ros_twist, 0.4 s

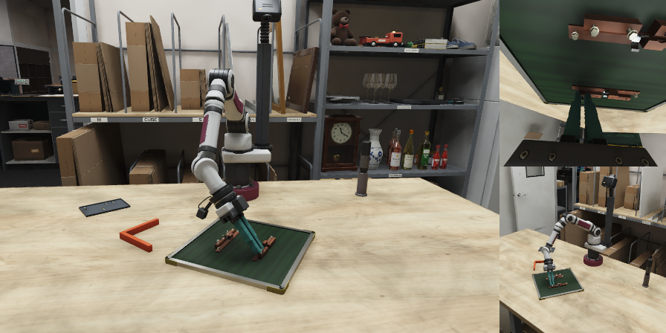R 500 2 795, 33 53 -78, -86 52 -1, 6. Camera 1264 -126 1212, -96 13 -25, 13 99 2

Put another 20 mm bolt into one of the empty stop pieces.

twist: {linear: {x: 0.000, y: 0.000, z: 0.000}, angular: {x: 0.00, y: 0.00, z: 0.00}}
gripper: {position: 0.021}
